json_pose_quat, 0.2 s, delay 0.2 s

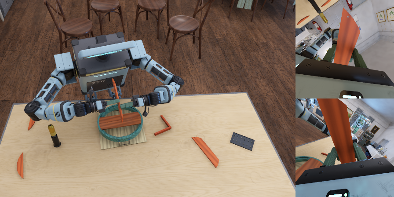R 472 -7 369, 0 100 0, 71 0 71, 52. L 498 13 343, 0 -100 0, 71 0 70, 52. Base. Camera 1538 -233 1495, -65 26 -71, 34 94 3
{"right": {"position": [0.472, -0.007, 0.369], "rotation": [0.271, -0.272, -0.654, -0.652], "gripper": 0.052}, "left": {"position": [0.498, 0.013, 0.343], "rotation": [0.653, 0.652, 0.272, -0.273], "gripper": 0.052}, "base": [0.000, 0.000, 0.000]}

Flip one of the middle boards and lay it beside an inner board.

{"right": {"position": [0.471, -0.008, 0.369], "gripper": 0.066}, "left": {"position": [0.498, 0.014, 0.343], "rotation": [0.653, 0.651, 0.273, -0.273], "gripper": 0.041}}
